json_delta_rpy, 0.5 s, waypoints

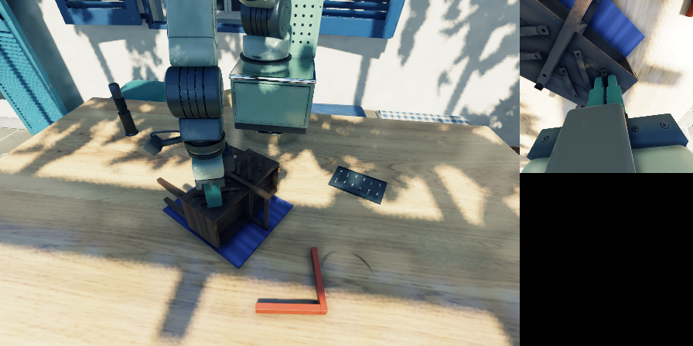R 488 -74 130, 1 0 -100, 94 33 1, 8. Camera 816 61 502, -74 -9 -66, -14 99 1

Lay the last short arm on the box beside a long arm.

{"arm": {"position": {"x": -0.1, "y": 0.1, "z": -0.9}, "rotation": {"roll": -0.5, "pitch": 0.2, "yaw": 0.0}, "grip": 0.24}}
